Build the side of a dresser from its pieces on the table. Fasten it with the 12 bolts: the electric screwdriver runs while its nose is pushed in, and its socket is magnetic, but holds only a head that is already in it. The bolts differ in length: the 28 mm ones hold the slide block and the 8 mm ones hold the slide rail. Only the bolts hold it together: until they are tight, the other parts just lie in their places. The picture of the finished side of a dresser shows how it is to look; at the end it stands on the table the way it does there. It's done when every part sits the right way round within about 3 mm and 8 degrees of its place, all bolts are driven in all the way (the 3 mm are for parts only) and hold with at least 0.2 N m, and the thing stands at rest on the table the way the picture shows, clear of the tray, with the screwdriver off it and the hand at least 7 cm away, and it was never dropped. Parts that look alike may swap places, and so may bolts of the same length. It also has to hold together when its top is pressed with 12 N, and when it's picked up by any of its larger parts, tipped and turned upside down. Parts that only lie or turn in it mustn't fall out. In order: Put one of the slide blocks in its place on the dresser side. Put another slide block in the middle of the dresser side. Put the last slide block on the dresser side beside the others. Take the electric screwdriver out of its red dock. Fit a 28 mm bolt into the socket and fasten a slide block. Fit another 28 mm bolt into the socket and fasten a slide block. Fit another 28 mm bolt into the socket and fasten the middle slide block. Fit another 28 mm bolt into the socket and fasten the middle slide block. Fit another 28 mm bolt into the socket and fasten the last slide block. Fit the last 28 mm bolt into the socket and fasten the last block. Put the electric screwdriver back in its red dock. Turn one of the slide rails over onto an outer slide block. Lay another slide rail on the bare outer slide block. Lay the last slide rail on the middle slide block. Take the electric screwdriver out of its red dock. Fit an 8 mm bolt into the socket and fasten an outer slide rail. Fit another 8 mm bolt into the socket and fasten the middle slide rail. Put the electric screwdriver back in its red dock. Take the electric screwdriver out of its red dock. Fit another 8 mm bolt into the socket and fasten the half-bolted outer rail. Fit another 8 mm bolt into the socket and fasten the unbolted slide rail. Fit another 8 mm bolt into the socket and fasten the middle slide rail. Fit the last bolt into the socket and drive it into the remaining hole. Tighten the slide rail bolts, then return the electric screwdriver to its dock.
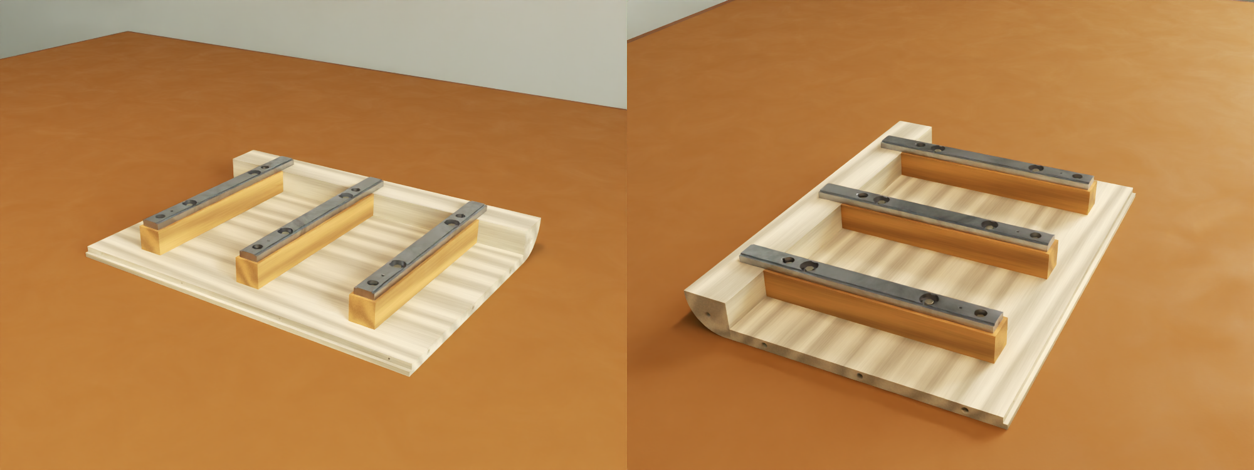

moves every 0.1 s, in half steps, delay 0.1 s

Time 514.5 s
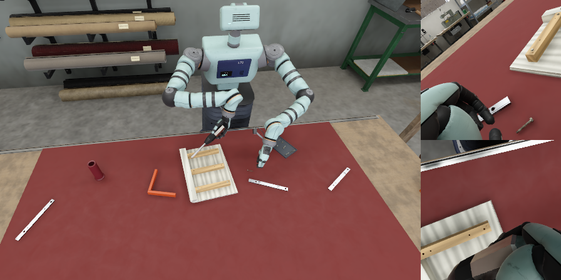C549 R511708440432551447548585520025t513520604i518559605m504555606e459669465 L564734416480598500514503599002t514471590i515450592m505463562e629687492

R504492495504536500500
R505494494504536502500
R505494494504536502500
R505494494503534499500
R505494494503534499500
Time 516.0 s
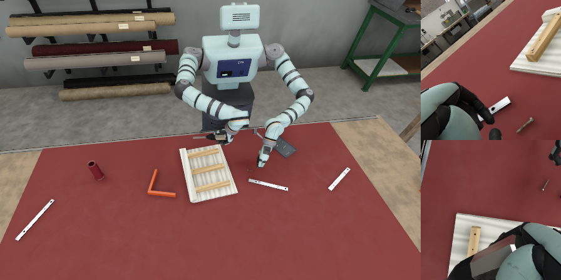C549 R513708436424552538547585477025t513520604i518559605m504555606e474657463 L564734416480598500514503599002t514471590i515450592m505463562e629686493

R499496493503536499500
R498496495503536499500e505512498
R497498497502536496500 Le497496497
R497498497502536496500t501519494
R500494496503536497500
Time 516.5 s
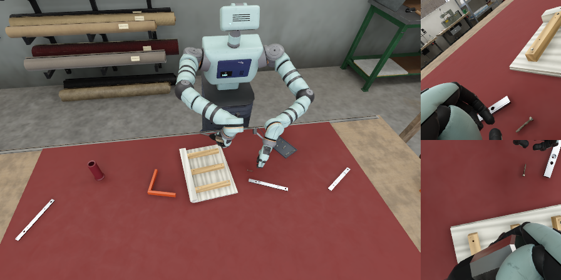C549 R514709435443552563539585465025t513520604i518559605m504555606e474658463 L564735416480598500514502599002t514471590i515450592m505463562e629686492

R499498497503534497500
R499498497502534496500
R497498497502536496500t503519495
R496496498502536496500
R496496498502536495500
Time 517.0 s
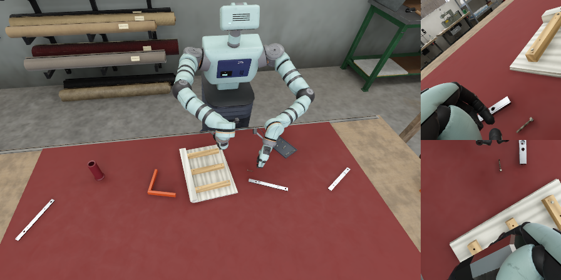C549 R515709433469552580527585456025t512520604i518559605m504555606e472657463 L564734416480598500514503599002t514471590i515450592m505463562e629686492

R499498497502536495500
R499498497502536496500
R497496497502536496500
R495496498500538496500
R496496498500538496500
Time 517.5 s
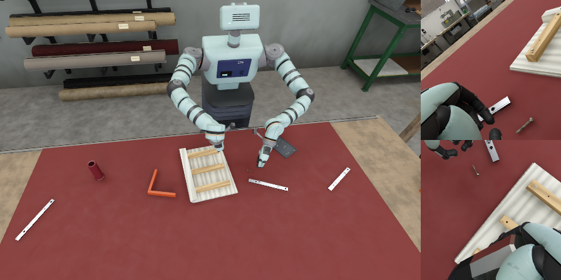C549 R515709432501551586514585450025t513520604i518559605m504555606e465658464 L564734416480598500514503599002t514471590i515450592m505463562e629686492

R498496499502536496500
R498498499500536496500
R497498501500536496500
R497498501501536494500
R498498499501536494500
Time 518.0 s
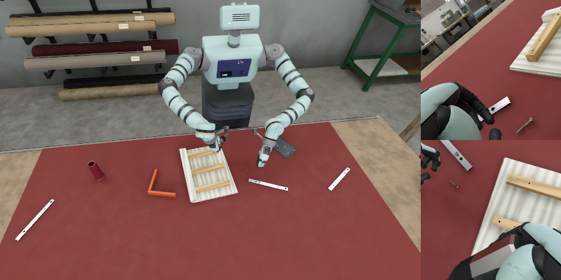C549 R516710431532550580499585447025t513520604i518559605m504555606e455657467 L564734416480598500514503599002t514471590i515450592m505463562e629686492

R498498499500536496500
R498498499500536496500
R499498502498536495500
R499498502498536495500
R500496500500536496500
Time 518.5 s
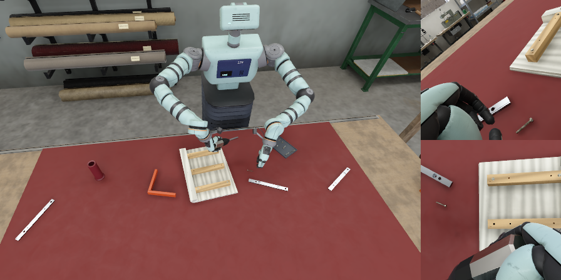C549 R517711429560548564486585450025t513520604i518559605m504555606e445657471 L564734415480598500514503599002t514471590i515450592m505463562e629686492

R502498501499536497500
R501500503497536497500
R501502503498536495500
R501504503498536495500
R501508503497536497500
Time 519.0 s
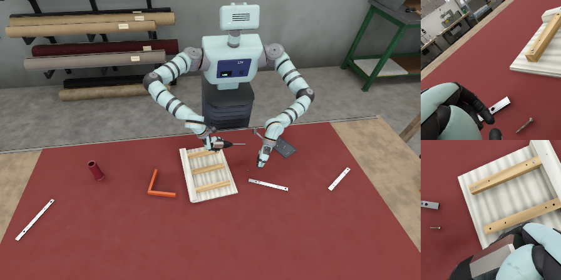C549 R517712428580546539472585456025t513520604i518559605m504555606e437656475 L564734416480598500514503599002t514471590i515450592m505463562e629686492

R499514502497536497500
R499520502497536497500
R501522503496534498500
R501516503496526498500i499481494
hold
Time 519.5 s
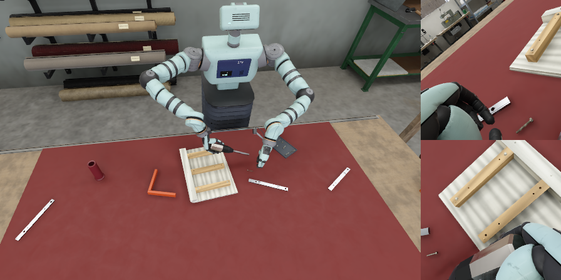C549 R518717427589544508461585465025t513520604i518559605m504555606e433654478 L564734416480598500514503599002t514471590i515450592m505463562e629686492

R501498503
hold
hold
hold
R501496503500502500500
R500500504500508500500 L502498501
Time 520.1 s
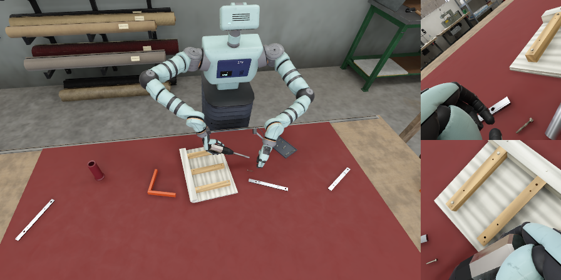C549 R518718426590544503460585466025t513520604i517559605m504555606e433655478 L564734415480598500514503599002t514471590i515450592m505463562e629686492

R502502505498510499500
hold
hold
hold
hold
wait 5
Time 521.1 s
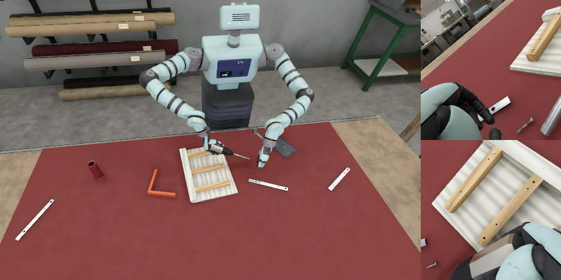C549 R518719427590544499458585468025t513520604i517559605m503555605e433654478 L564734415480598500514503599002t514471590i515450592m505463562e629686492

hold
hold
hold
hold
hold
hold
hold
hold
Rm500495498
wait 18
Rm500496498
hold
hold
Rm501496499
hold
hold
hold
hold
hold
hold
hold
hold
hold
hold
hold
hold
Rt502519494
hold
hold
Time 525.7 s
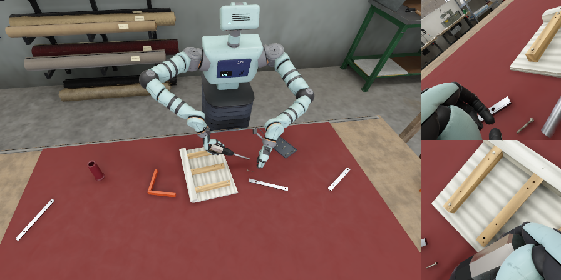C549 R518719427590544499458585468025t513520604i517559605m504555605e433654478 L564734415480598500514503599002t514471590i515450592m505463562e629686492

hold
hold
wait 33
Rm500496498
hold
Rm500496499
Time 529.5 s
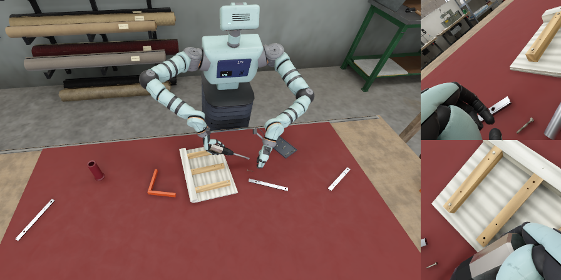C549 R518719427590544499458585468025t512520604i517559605m503555605e433654478 L564734415480598500514503599002t514471590i515450592m505463562e629686492

hold
Rt503519495
hold
hold
Ri500482494
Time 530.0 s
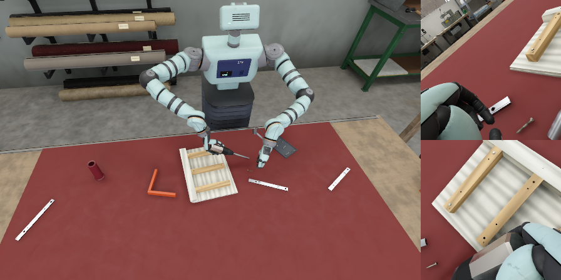C549 R518719427590544499458585468025t513520604i517559605m503555605e433654478 L564734415480598500514503599002t514471590i515450592m505463562e629686492

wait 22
Rt503520494
hold
hold
hold
hold
hold
hold
Rt504519494
hold
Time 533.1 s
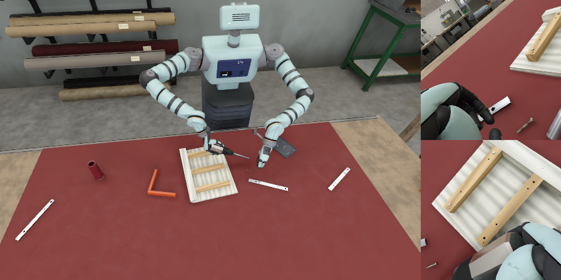C549 R518719427590544499458585468025t513520604i518559605m503555605e433654478 L564734415480598500514503599002t514471590i515450592m505463562e629686492

hold
hold
Rt502519495
hold
hold
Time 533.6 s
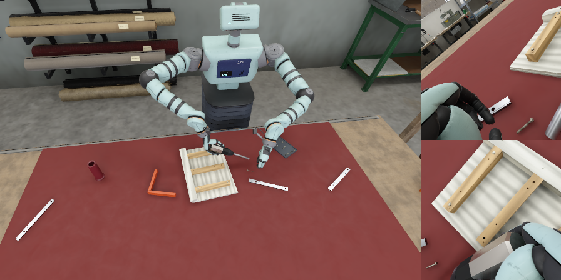C549 R518719427590544499458585468025t514520604i518559605m503555605e433654478 L564734415480598500514503599002t514471590i515450592m505463562e629686492

hold
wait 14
Rt502519494
hold
hold
hold
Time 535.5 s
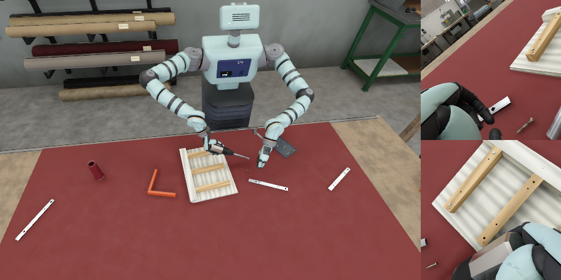C549 R518719427590544499458585468025t513520604i518559605m503555605e433654478 L564734415480598500514503599002t514471590i515450592m505463562e629686492

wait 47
Ri499481494
hold
hold
hold
hold
hold
hold
hold
hold
hold
hold
hold
hold
hold
hold
hold
hold
hold
hold
hold
hold
hold
hold
hold
hold
hold
hold
hold
hold
hold
hold
hold
hold
hold
hold
hold
hold
hold
hold
hold
Rt503519495
hold
hold
hold
hold
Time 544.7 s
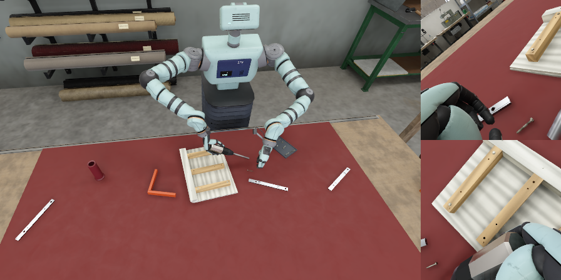C549 R518719427590544499458585468025t513520604i518559605m503555605e433654478 L564734415480598500514503599002t514471590i515450592m505463562e629686492

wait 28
Rt504520494
hold
hold
hold
Rt502519494
hold
